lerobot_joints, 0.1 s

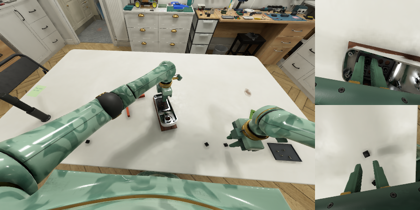R joints 41 78 -58 136 93 -96 -4, 315 -319 827, 0 0 -100, -100 -1 0, 24. L joints 67 -6 -57 51 80 -114 10, 562 -7 799, -1 0 -100, -96 -29 0, 14. Torso joints 287. Base. Camera 158 5 1311, 57 4 -82, 7 -100 0
{"right_j1.pos": 41.4, "right_j2.pos": 77.7, "right_j3.pos": -58.5, "right_j4.pos": 136.1, "right_j5.pos": 92.8, "right_j6.pos": -96.1, "right_j7.pos": -3.8, "right_grip.pos": 22, "left_j1.pos": 66.8, "left_j2.pos": -6.0, "left_j3.pos": -56.9, "left_j4.pos": 50.7, "left_j5.pos": 80.4, "left_j6.pos": -114.3, "left_j7.pos": 10.0, "left_grip.pos": 13, "t1.pos": 287.5, "forward.pos": 0.0, "left.pos": 0.0, "turn_left.pos": 0.0}

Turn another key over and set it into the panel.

{"right_j1.pos": 41.4, "right_j2.pos": 77.7, "right_j3.pos": -58.5, "right_j4.pos": 136.1, "right_j5.pos": 92.8, "right_j6.pos": -96.1, "right_j7.pos": -3.8, "right_grip.pos": 22, "left_j1.pos": 66.7, "left_j2.pos": -6.1, "left_j3.pos": -57.0, "left_j4.pos": 50.4, "left_j5.pos": 79.9, "left_j6.pos": -113.7, "left_j7.pos": 9.5, "left_grip.pos": 9, "t1.pos": 287.5, "forward.pos": 0.0, "left.pos": 0.3, "turn_left.pos": 0.0}
